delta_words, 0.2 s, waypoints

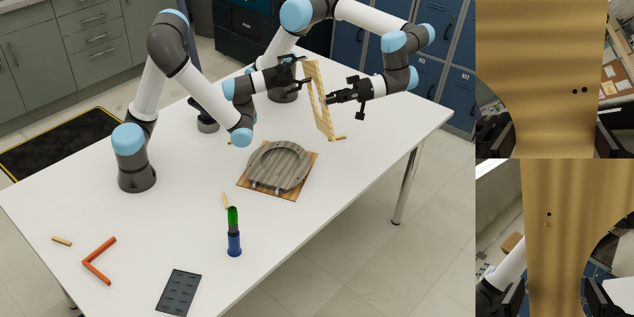R 212 809 1419, 97 -20 12, 24 86 -45, 66. L 266 836 1261, -97 19 -13, 2 -47 -88, 79. Camera 1202, -2 65 76, 100 3 0

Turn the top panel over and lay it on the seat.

R right 0 close 22 L right 1 away 1 tipright 1 close 11
